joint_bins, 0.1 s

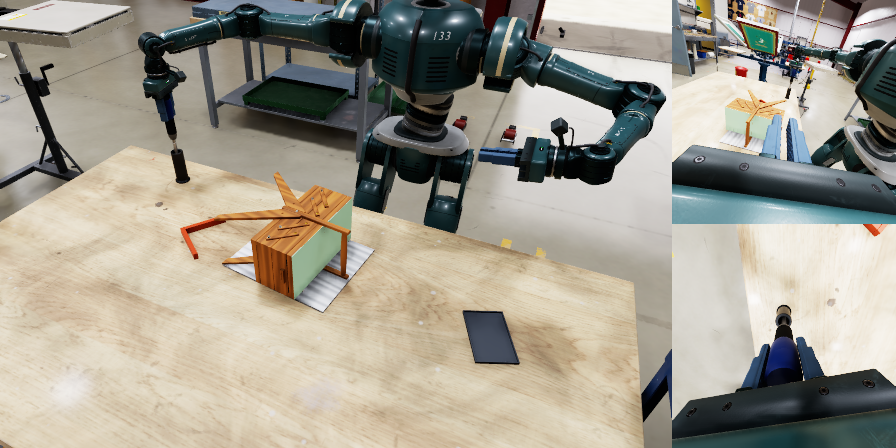R joints 93 91 -99 60 -87 85 -133, 310 -709 239, 0 1 -100, 98 21 0, 35. L joints 39 79 -46 101 -16 71 -92, 396 249 377, 0 -99 -13, -100 0 0, 9. Torso joints 462. Base. Camera 1320 324 860, -72 -33 -61, -42 91 1

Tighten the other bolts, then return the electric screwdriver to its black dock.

123 127 124 128 133 120 128 3 128 128 128 128 128 128 128 22 128 128 128 128
